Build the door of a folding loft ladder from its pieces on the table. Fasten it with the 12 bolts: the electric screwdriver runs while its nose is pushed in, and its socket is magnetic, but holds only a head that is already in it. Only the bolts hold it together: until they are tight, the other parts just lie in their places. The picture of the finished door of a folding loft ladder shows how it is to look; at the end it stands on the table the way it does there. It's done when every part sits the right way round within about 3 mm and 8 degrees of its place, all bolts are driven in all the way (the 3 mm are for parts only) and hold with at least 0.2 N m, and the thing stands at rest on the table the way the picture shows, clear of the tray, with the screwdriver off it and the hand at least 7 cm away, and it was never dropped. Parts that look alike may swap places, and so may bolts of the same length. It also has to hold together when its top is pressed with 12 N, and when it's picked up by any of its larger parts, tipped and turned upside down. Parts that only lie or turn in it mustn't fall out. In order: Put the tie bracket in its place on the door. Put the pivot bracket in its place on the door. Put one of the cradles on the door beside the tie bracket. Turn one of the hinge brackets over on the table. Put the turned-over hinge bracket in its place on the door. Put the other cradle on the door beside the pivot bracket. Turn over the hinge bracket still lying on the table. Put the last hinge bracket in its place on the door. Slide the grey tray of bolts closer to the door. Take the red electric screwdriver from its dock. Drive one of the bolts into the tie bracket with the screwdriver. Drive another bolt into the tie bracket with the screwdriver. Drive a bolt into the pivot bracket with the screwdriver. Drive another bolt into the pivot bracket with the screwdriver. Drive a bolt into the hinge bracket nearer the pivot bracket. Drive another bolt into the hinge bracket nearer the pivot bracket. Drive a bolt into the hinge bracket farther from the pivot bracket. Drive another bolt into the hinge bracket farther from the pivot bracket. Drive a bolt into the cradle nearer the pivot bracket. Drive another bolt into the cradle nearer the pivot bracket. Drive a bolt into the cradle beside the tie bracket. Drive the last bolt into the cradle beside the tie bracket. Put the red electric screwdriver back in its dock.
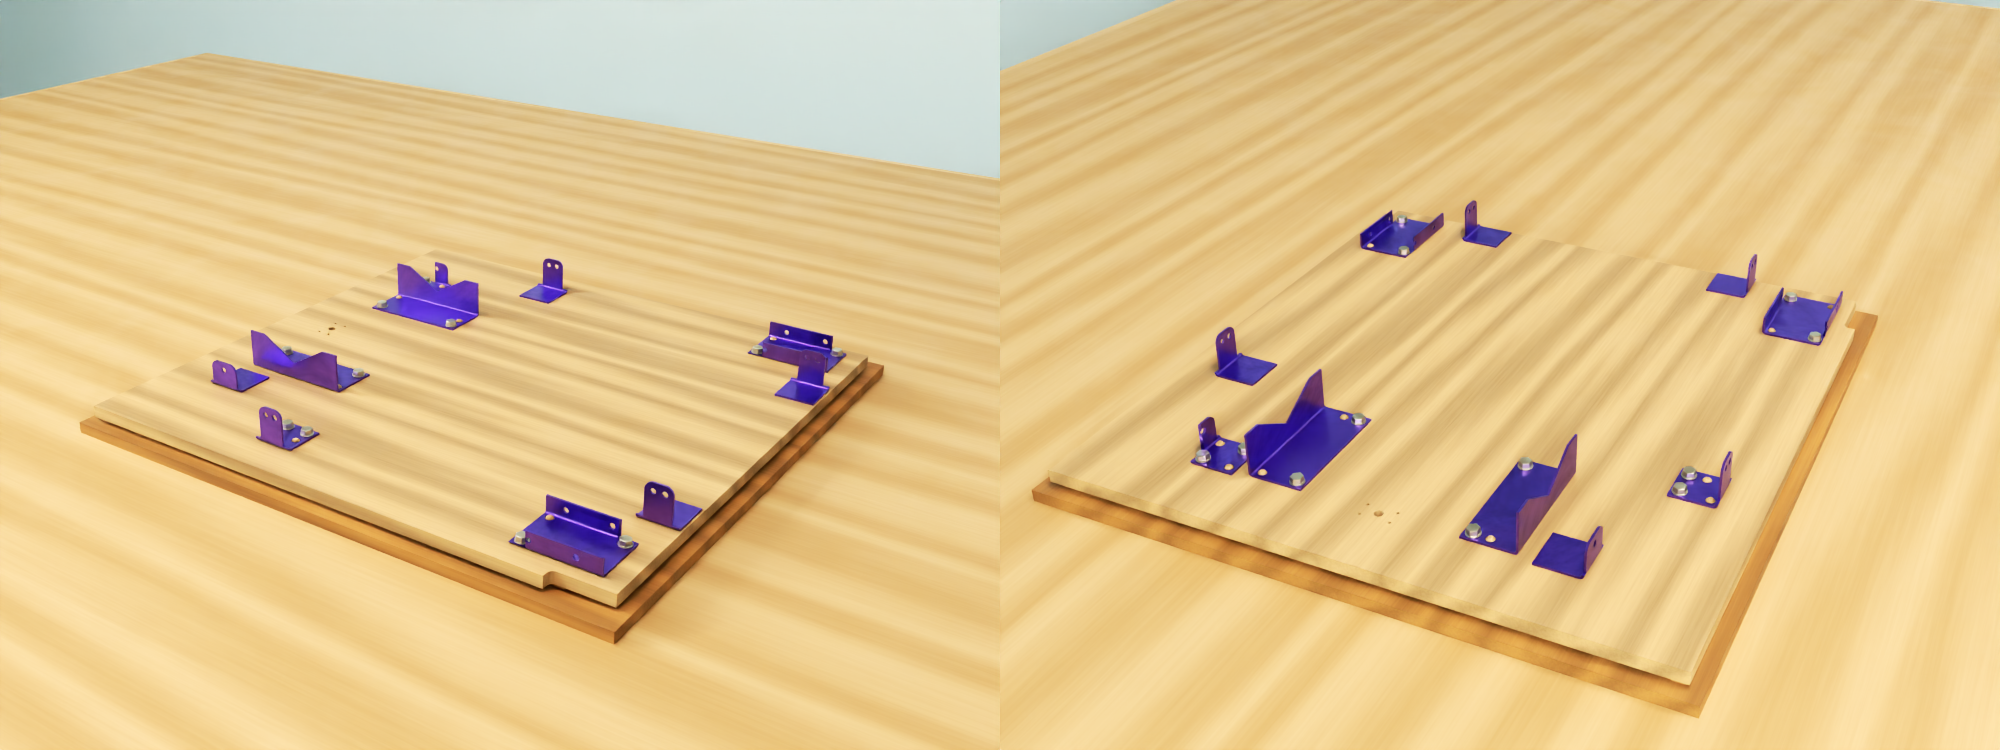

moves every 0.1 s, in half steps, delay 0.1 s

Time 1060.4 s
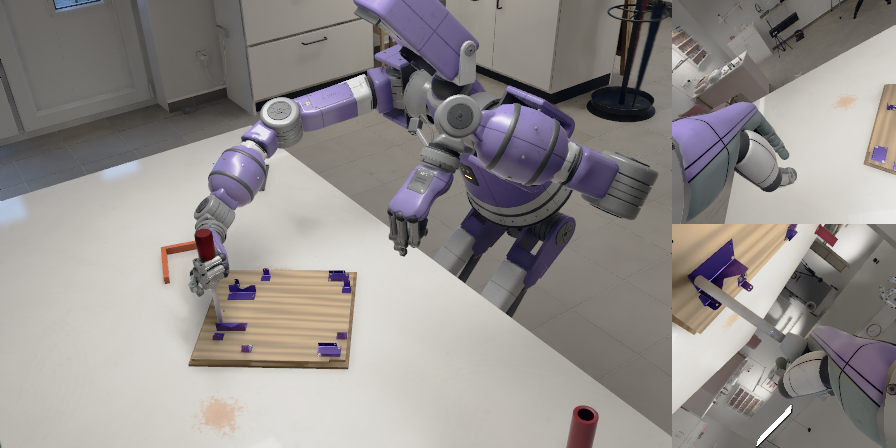C533 R413710516442504418582503442000t535564602i521541564m505540564r490538558e455676627 L519669486500600500567500574005t515468624i515438625m507456574r490459566e605650494

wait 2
R500506502m500507495
R500516502i500507494
R500522500
R500524500
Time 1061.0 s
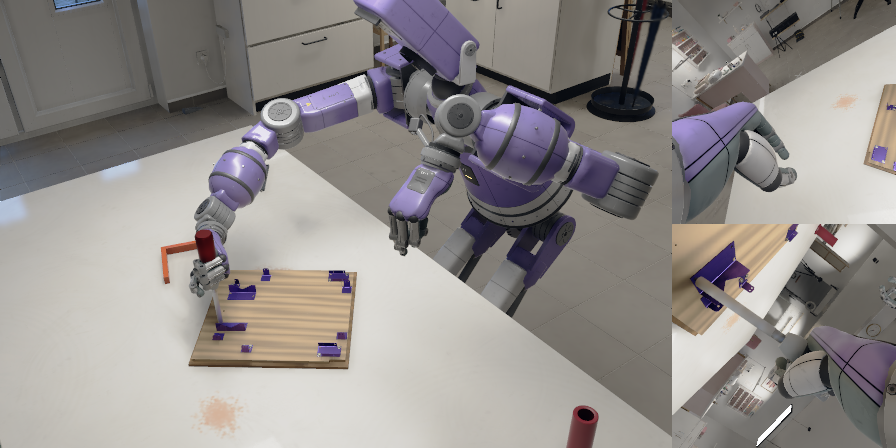C533 R413711516442504418582503442000t535564602i520541564m505540564r490538559e456677627 L519669486500600500567500574005t515468624i515438625m507456574r490459566e605650494

hold
R500516502
hold
R500514502m501508496r501501497
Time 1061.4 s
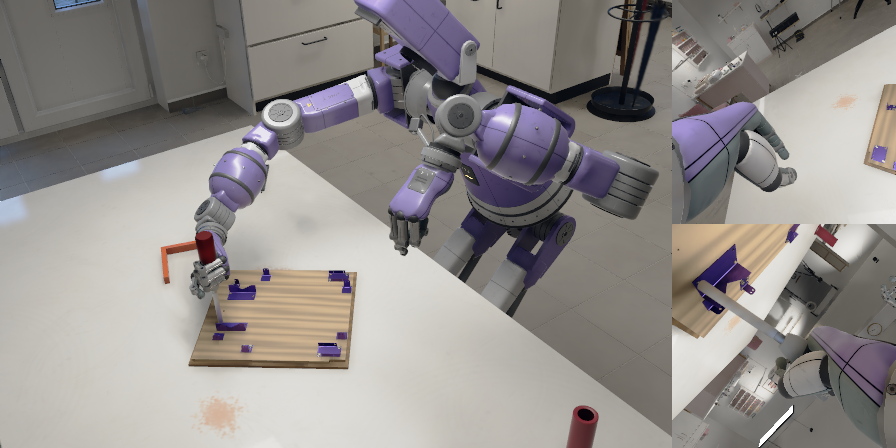C533 R413711516442505418582503442000t535564602i520541564m505540564r490538558e456677626 L519669486500600500567500574005t515468624i515438625m507456574r490459566e605650494

hold
hold
hold
R500514500i502507494
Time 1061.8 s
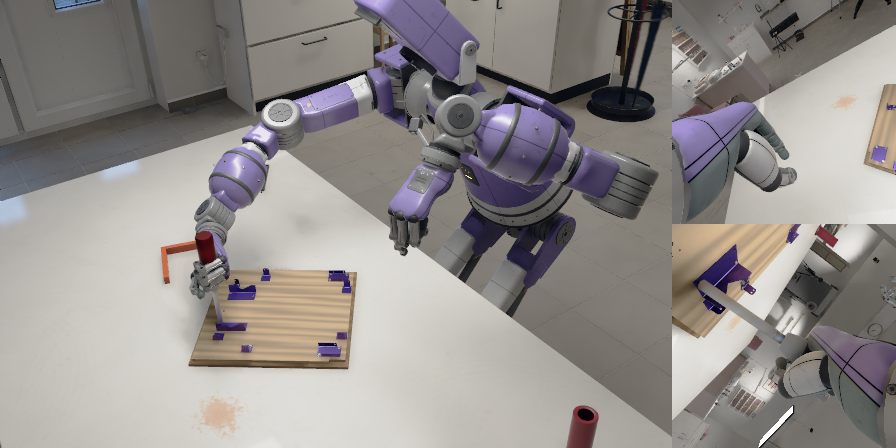C533 R413711516442505418582503443000t535564602i520541564m506540564r490538558e456677626 L519669486500600500567500574005t515468624i515438625m507456574r490459566e605650494

hold
hold
R500516502r500502498
hold
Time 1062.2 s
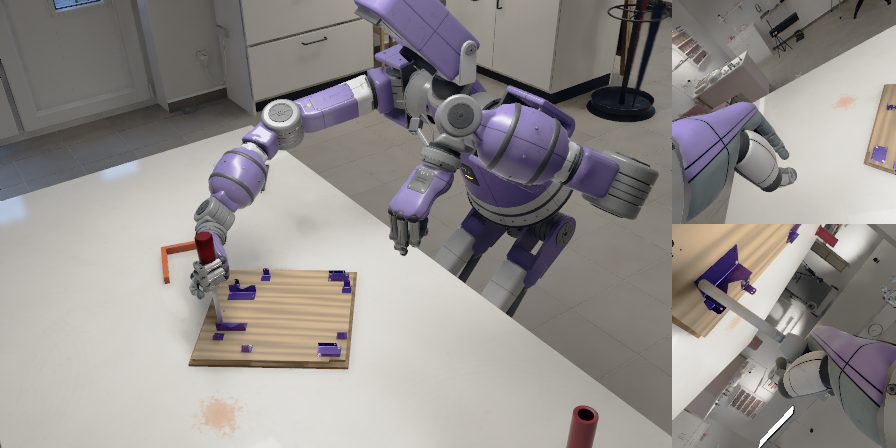C533 R413712516442505418582503443000t535564602i521541564m506540564r490537558e456677626 L519669486500600500567500574005t515468624i515438625m507456574r490459566e605650494

hold
Ri500507494
hold
Rm500507495
